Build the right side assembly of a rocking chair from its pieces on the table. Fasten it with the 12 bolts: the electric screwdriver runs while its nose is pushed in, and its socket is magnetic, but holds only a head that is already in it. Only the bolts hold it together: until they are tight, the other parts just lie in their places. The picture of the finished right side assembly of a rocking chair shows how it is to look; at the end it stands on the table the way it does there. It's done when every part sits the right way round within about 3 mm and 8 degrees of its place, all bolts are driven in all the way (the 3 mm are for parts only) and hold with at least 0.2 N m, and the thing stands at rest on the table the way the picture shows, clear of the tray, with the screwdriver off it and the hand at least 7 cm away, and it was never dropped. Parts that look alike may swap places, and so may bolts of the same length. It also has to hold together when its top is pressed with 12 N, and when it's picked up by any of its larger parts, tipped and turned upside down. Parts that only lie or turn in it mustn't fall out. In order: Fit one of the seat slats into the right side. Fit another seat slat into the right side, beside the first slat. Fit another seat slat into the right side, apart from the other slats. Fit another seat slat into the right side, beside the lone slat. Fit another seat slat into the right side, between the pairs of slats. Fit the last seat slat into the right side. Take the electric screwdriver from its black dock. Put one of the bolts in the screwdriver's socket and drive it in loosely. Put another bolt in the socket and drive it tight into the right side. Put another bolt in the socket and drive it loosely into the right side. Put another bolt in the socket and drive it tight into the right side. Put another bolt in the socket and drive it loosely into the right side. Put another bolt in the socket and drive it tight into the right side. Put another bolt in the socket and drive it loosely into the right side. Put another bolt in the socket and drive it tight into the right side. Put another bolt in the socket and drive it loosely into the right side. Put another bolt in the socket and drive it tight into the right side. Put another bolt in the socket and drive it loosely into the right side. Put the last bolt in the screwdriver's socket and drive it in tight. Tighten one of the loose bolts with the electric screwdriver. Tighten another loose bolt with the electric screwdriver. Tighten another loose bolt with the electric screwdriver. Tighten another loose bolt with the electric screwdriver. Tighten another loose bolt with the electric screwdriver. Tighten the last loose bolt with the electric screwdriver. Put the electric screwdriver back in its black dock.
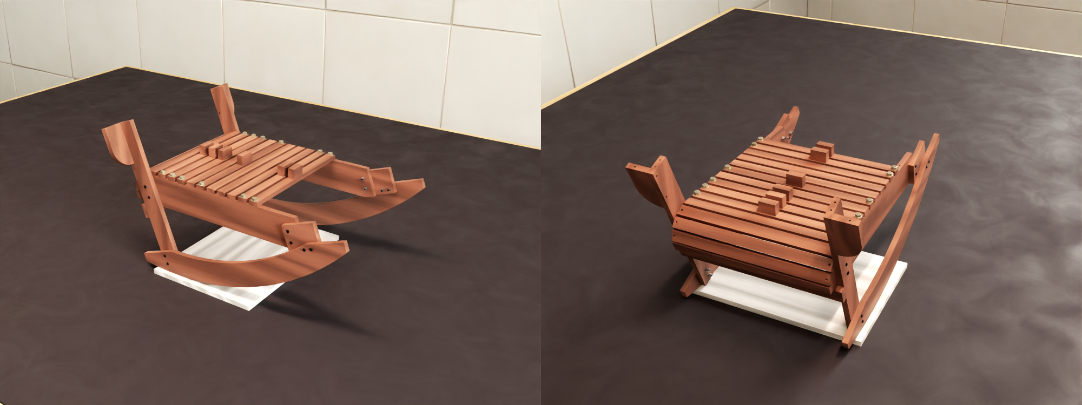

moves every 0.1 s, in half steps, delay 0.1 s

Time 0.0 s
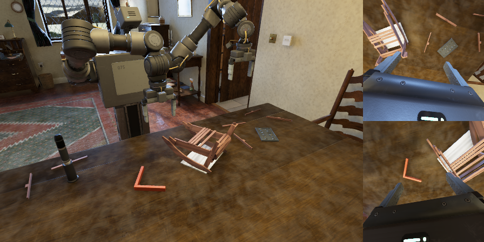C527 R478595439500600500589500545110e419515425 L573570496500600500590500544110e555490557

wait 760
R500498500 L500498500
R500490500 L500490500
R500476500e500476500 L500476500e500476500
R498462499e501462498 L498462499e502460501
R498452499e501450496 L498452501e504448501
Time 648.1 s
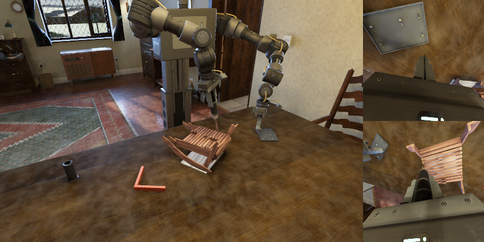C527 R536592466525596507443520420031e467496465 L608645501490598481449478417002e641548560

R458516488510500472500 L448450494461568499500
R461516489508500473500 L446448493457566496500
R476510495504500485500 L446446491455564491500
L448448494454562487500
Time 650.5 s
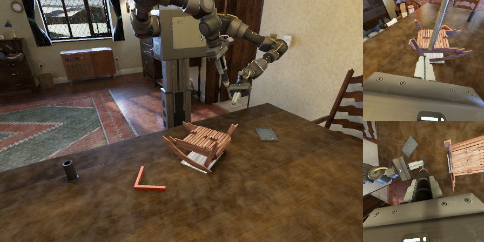C527 R552561494535593510445529421031e470476472 L569605497455547424423524559002e651551583

hold
R500502500500500500500
hold
hold
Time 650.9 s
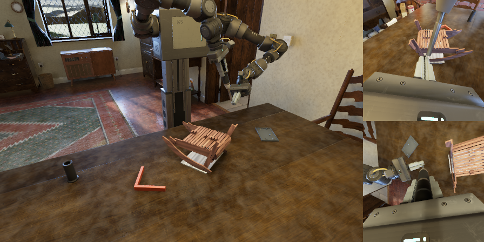C527 R553564494535593510445529421031e472478472 L569605497456547424423524559002e651551583

hold
hold
hold
hold
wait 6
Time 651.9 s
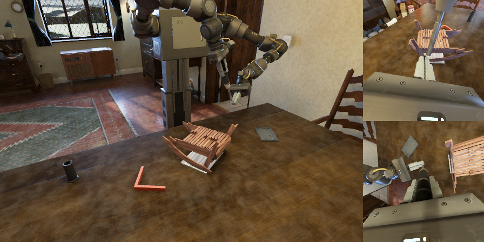C527 R553564494535593510445529421031e472478472 L569605497456547424423524559002e651551583

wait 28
L498498501499500502500
L495500505497500503500
L494500507495502503500
L494500507
L495496505
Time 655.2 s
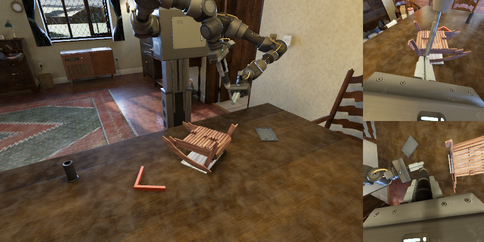C527 R553564494535593510445529421031e472478472 L568605498454544423423524560002e651552584

hold
L498496501
L498496499
L498496499
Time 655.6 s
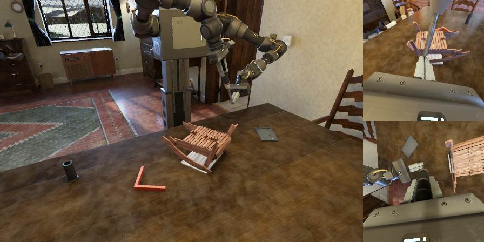C527 R553564494535593510445529421031e472478472 L568604498454544423423524560002e650552585

hold
L498496499502506501500
L498496499508522502500
L498496499512534503500
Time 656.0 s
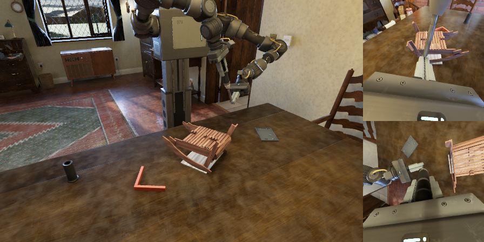C527 R553564494535593510445529421031e472478472 L567604498453545424424524561002e651552584

L500498500513538504500
L499498502515538504500
L499498502515538504500e499458458
L499500502515538504500
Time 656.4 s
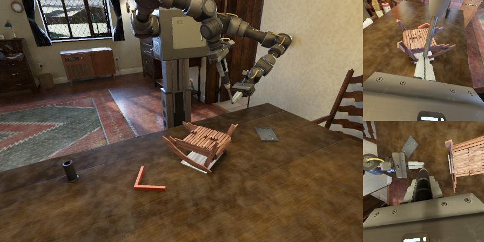C527 R553564494535593510445529421031e472478472 L567603498433550445444514582002e653543579

L498498499515538504500
L498500499513538504500
L498500499513538504500
L499500502513538504500
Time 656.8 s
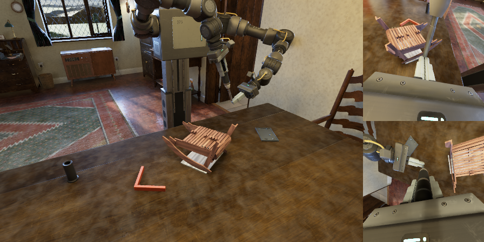C527 R553564494535593509445528421031e472478472 L567603498419552471469504595001e651536569

L499500502514538502500
L498500501514538502500
L498502499515538504500
L498502499515538504500
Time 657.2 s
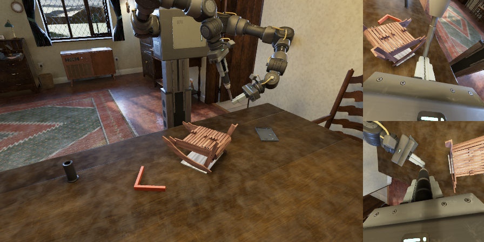C527 R553564494535593509445528421031e472478472 L567603498414551496492495600001e644532556

L498502499514538502500
L498500501514538502500
L498500501513538504500
L498500501512532503500
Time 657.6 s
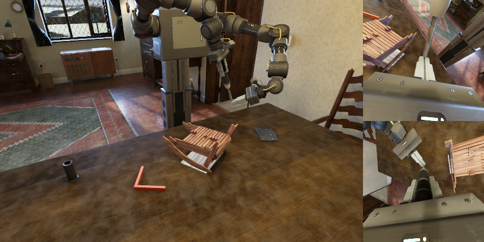C527 R553564494535593509445528421031e472478472 L567603498416547528523483596002e631528539

L498500501506518500500
L499498502
hold
hold
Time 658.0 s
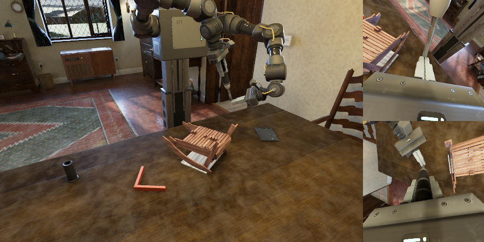C527 R553564493535593510445529421031e472478472 L567603498420545539533479592001e620527530

hold
hold
hold
hold
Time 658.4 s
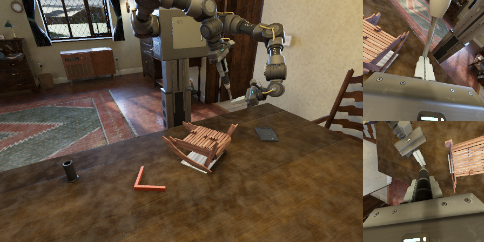C527 R553564494535593510445529421031e472478472 L567603498420545539533480592001e620526531

hold
hold
hold
hold
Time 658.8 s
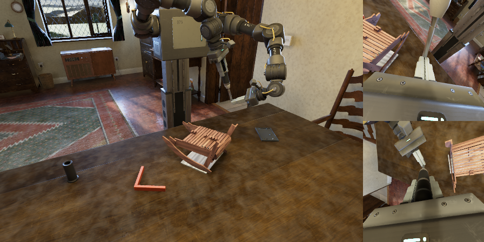C527 R553564494535593510445528421031e472478472 L567603498420545539533480592001e620526531

hold
hold
hold
hold
L500500500
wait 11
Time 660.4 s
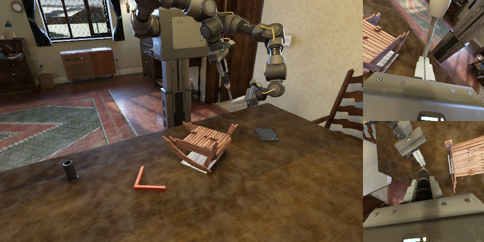C527 R553564494535593510445528421031e472478472 L567603498420545539533480592001e620526531

hold
hold
hold
hold
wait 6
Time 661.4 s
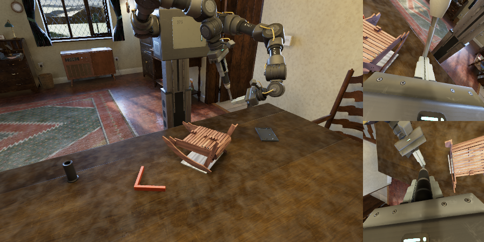C527 R553564494535593510445528421031e472478472 L567603498420545539533480592001e620526531

L499500502500500500514
L499500502500500500509
hold
hold
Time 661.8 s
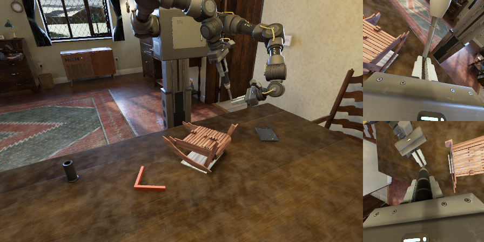C527 R553564494535593510445529421031e472478472 L567603498420545539533480592015e620526531

L498500499
hold
hold
hold
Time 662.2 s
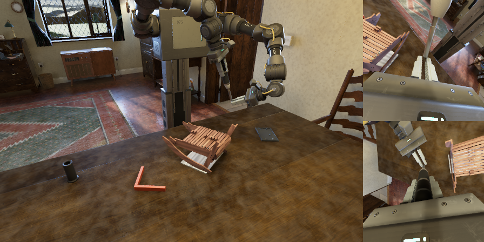C527 R553564494535593510445529421031e472478472 L567603498420545539533480592010e620527530

L506500500
L520498495
R496496499 L536502491503498497500
R489488489499500502500 L548510491515488483500
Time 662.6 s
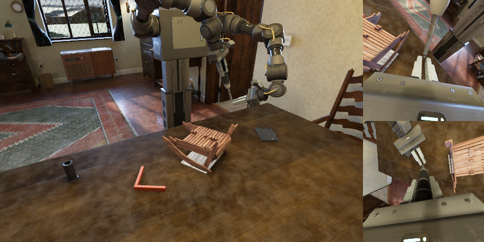C527 R553564494535593510445529421031e472478472 L569603498420545539533479592010e620527530

R475486472498500506500 L553522496530478469500
R457492446497500510500 L551528504541468457500
R446502425496500513500e469486498 L543532508545462452500
R439502406495500517500 L541534509545456450500
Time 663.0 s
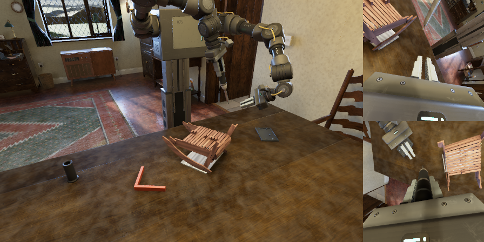C527 R547562486530595509444525421031e468477471 L580608497425555537510454588010e619526530

R438502402493500517500 L541534509543454450500
R440504404493500517500 L544536512541452451500
R442506405493500517500 L544534512538448453500
R442508405493500517500 L542534512538446454500
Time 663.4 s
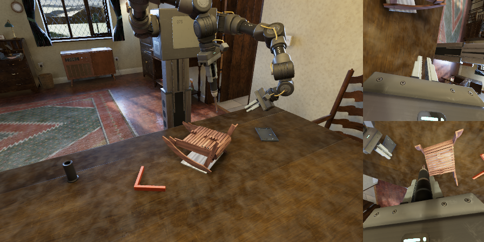C527 R534564466518598505442515420031e463475471 L589615499435569531463435566010e622526532

R442512405493500519500 L543534510536444454500
R442516409495500519500 L541534509533442455500
R448524419495500517500 L540532511528440458500
R460538441495500511500e513532489 L543532510526438459500
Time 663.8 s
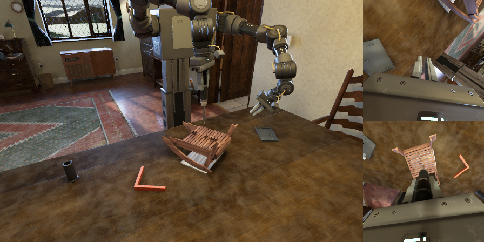C527 R523566449507600502441506420031e464475471 L596621501446580527427440531010e627529536

R476550466496500507500 L545532509526436459500
R487562486 L543534508523432461500
R495562495 L544532506519432462500
R499552498 L545532510517430463500
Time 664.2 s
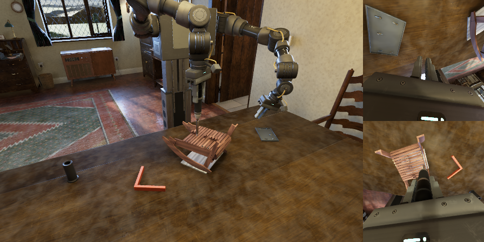C527 R517578440500600500440500420031e467482469 L607629502461590519409466477010e632532541

R502538501e501536490 L545532510514428466500
R499528502 L546532513509428467500
R499520504 L544530512507426467500
R498508501 L543530510504426470500
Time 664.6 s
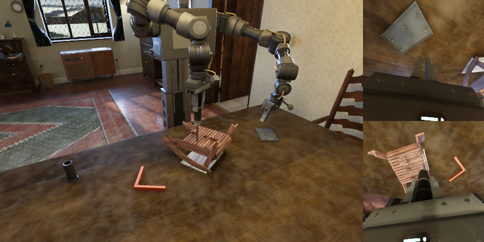C527 R517586440500600500440500420031e467490467 L616636504477597511427490432010e637537548

L543532508502424471500
R499498502 L542534507499424473500
L535536508497428474500
L529538506495442480500
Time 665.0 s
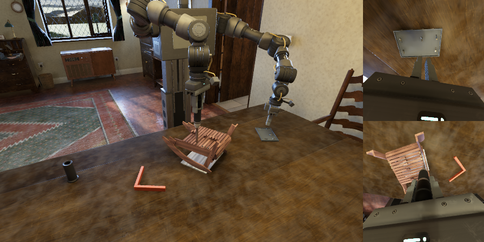C527 R517587440500600500440500420031e467491466 L625643506492600504472502404010e640542554

R500498500 L525544507496458486500
L517554505496478493500
L510556503
L504546501
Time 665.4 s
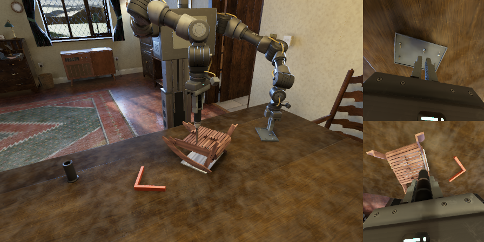C527 R517587440500600500440500420031e467491466 L629651507500600500497500400010e639549557

L500528500
hold
hold
hold
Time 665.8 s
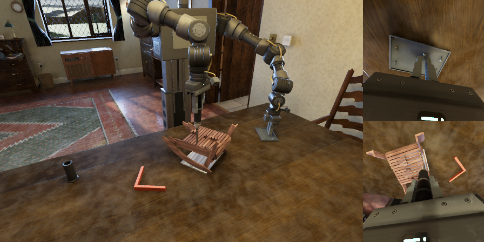C527 R517587440500600500440500420031e467491466 L630658507500600500498500400010e636553556

hold
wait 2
L499500502
hold
hold
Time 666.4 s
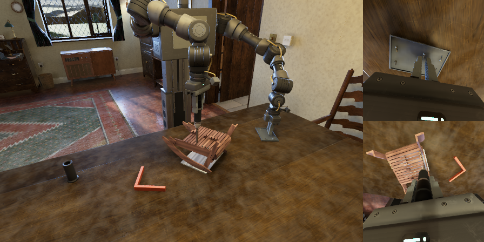C527 R517587440500600500440500420031e467491466 L630658507500600500497500400010e636553556

hold
hold
hold
hold
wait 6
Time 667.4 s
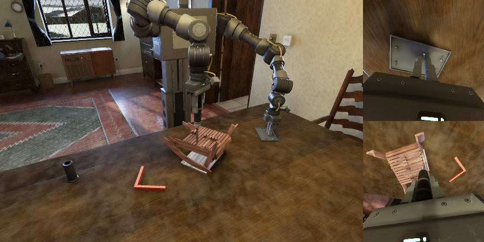C527 R517587440500600500440500420031e467491466 L630658507500600500497500400010e636553556

hold
hold
hold
hold
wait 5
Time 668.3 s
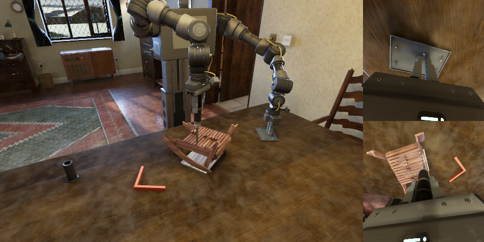C527 R517587440500600500440500420031e467491466 L630658507500600500497500400010e636553556

hold
hold
hold
hold
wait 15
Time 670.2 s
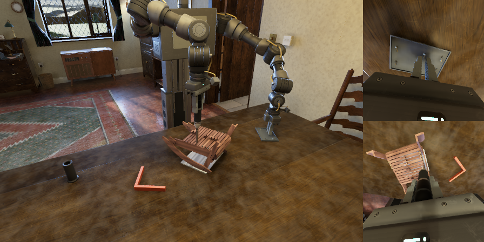C527 R517587440500600500440500420031e467491466 L630658507500600500497500400010e636553556

hold
hold
hold
hold
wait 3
